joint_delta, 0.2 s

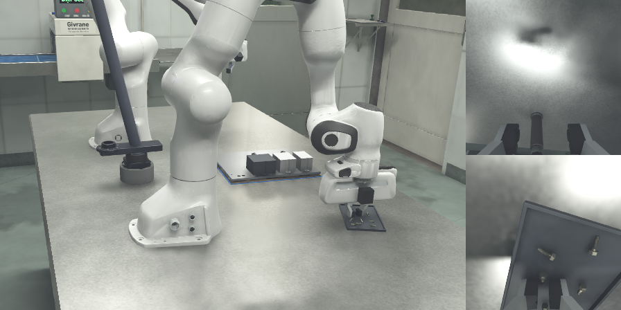R joints 1 24 -7 148 20 9 73, 479 -433 15, 0 0 -100, 99 -13 0, 10. L joints 46 -35 -57 153 -35 58 -60, 430 431 237, -6 0 -100, -97 -23 5, 45. Camera -304 -1487 591, 36 88 -32, 93 -37 3

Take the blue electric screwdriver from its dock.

R498501502500501499499501 L431488501491492513532500
